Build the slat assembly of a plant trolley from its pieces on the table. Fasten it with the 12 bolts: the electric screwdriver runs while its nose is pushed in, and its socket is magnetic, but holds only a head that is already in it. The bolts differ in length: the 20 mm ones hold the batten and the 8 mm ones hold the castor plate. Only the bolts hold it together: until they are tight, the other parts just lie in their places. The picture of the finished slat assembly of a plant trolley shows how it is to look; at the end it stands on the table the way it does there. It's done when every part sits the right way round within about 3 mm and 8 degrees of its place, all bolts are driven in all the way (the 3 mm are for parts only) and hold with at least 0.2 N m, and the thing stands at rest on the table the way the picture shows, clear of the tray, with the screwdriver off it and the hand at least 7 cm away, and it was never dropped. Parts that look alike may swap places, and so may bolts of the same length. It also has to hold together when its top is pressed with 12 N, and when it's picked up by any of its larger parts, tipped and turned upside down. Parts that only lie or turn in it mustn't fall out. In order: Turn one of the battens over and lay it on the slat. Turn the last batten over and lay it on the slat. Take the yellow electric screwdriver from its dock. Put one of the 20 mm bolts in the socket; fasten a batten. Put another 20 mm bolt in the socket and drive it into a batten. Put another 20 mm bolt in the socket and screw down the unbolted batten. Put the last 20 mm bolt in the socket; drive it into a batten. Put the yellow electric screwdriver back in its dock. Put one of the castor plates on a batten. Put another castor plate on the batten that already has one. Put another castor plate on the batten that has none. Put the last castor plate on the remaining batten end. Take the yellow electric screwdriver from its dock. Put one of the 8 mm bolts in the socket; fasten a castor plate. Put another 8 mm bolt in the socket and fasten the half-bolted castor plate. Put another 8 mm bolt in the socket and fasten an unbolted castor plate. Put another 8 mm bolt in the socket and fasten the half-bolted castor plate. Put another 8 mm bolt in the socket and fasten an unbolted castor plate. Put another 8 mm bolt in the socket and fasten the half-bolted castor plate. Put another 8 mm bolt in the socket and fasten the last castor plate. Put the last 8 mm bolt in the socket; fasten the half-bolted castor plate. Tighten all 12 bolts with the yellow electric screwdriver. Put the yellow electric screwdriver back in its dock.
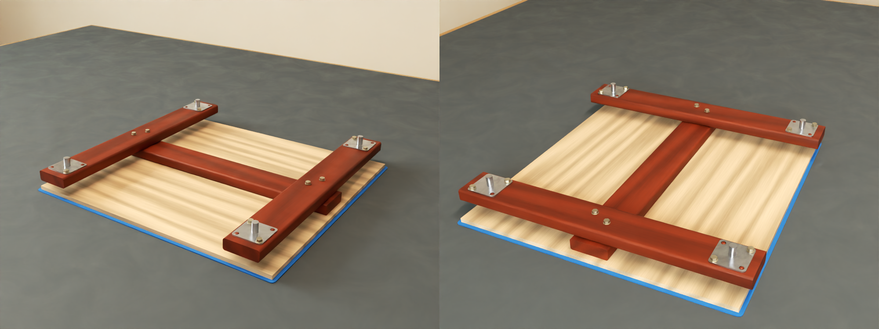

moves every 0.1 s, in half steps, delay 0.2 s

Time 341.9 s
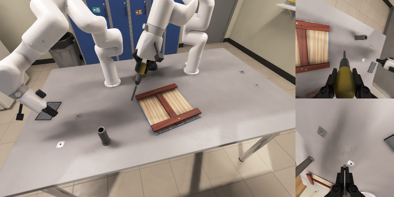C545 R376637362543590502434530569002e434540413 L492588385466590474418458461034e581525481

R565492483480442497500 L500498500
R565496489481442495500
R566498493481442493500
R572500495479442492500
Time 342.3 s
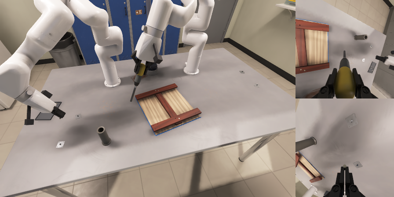C545 R390634357543590506413540528002e436536419 L491589385466590474418458461034e581525480

R570498494479442492500
R568498494479442492500
R569502496480444490500e508492517
R568502494480444490500
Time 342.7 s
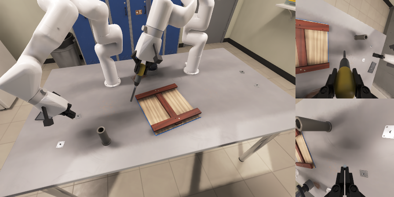C545 R405633356544589512413546481002e437532425 L491589385466590474418458461034e581525480

R571500492478442488500
R566500493478444488500
R568502496478444488500
R572502501479442486500
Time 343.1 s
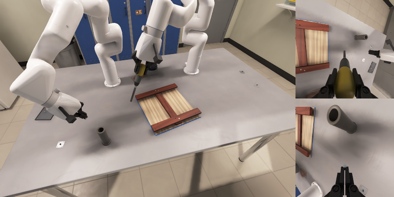C545 R420633355544588518434545440002e438530428 L491589385466590474418458461034e581525480

R566500508479444486500
R565500514479444486500
R567500519480444484500
R565500522480444484500
